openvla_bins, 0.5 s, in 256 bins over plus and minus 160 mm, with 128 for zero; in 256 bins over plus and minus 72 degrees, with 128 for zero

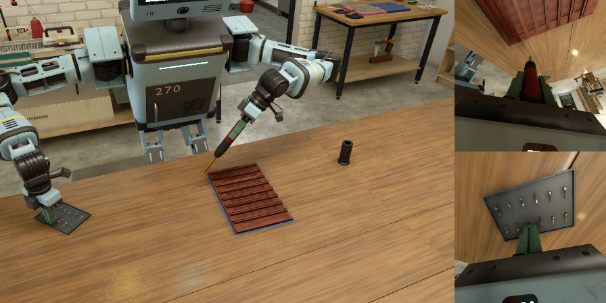R -547 208 1145, -1 82 57, 87 28 -39, 2. L 21 -57 1204, -60 74 30, -14 28 -95, 30. Base. Camera 1604, 1 -82 -57

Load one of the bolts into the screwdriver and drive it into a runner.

149 104 121 129 134 129 0 93 135 119 128 128 128 1 128 128 128
